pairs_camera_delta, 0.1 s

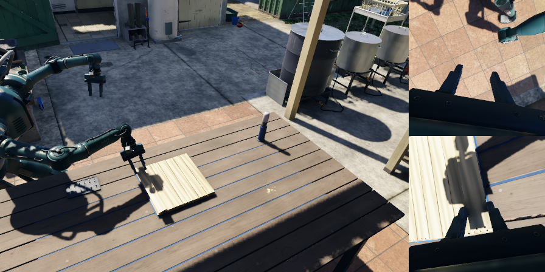R -318 166 1467, 32 91 25, -87 39 -31, 39. L -653 -250 1783, -9 93 35, -99 -12 6, 54. Base. Camera 1104, 6 -79 -61

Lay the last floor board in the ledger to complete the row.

R: position x=+1 y=-1 z=+3 rotation rx=+0.1 ry=+0.1 rz=+0.1 grip=-11 | L: position x=+0 y=+0 z=+0 rotation rx=-0.1 ry=+0.0 rz=+0.0 | base forward=+0 left=+0 turn_left=+0.0
